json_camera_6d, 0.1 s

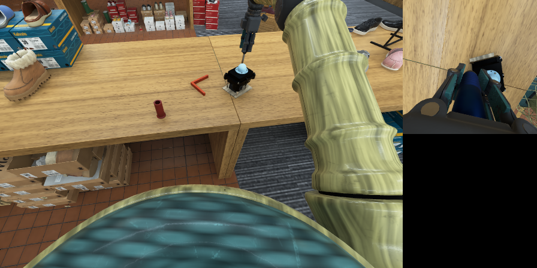R 238 -469 892, -2 57 82, 12 81 -57, 31. Base. Camera 657, 0 -59 -81
{"arm": {"position": [0.238, -0.469, 0.892], "rotation": [0.993, -0.085, 0.086, 0.118, 0.814, -0.568], "gripper": 0.031}, "base": [0.000, 0.000, 0.000]}

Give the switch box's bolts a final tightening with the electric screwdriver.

{"arm": {"position": [0.238, -0.473, 0.888], "rotation": [0.993, -0.085, 0.085, 0.118, 0.812, -0.571], "gripper": 0.000}, "base": [0.000, 0.000, 0.000]}
